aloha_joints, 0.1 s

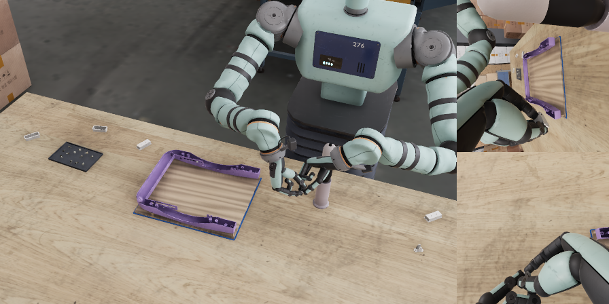R joints 58 26 -33 90 99 -110 134, 512 0 172, -36 75 -56, 62 -26 -74, 0, tips 13 30 105, 13 49 106, 5 37 55. L joints 48 32 -35 105 90 -75 -51, 503 8 168, 58 -26 -77, 42 91 1, 0, tips 13 -32 105, 14 -48 105, 6 -37 55. Torso joints 239. Base. Camera 1505 195 1132, -71 -28 -64, -38 93 1
[0.846, 0.562, -0.607, 1.833, 1.571, -1.304, -0.899, 0.00, 0.013, -0.032, 0.105, 0.014, -0.048, 0.105, 0.006, -0.037, 0.055, 1.005, 0.446, -0.567, 1.566, 1.726, -1.913, 2.335, 0.00, 0.013, 0.030, 0.105, 0.013, 0.049, 0.106, 0.005, 0.037, 0.055, 0.239, 0.000, 0.000, 0.000]

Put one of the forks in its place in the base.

[0.846, 0.562, -0.607, 1.833, 1.570, -1.304, -0.899, 0.00, 0.013, -0.030, 0.105, 0.014, -0.050, 0.105, 0.006, -0.037, 0.055, 1.005, 0.446, -0.567, 1.566, 1.726, -1.913, 2.335, 0.00, 0.014, 0.037, 0.103, 0.014, 0.042, 0.104, 0.005, 0.037, 0.056, 0.239, 0.000, 0.000, 0.000]
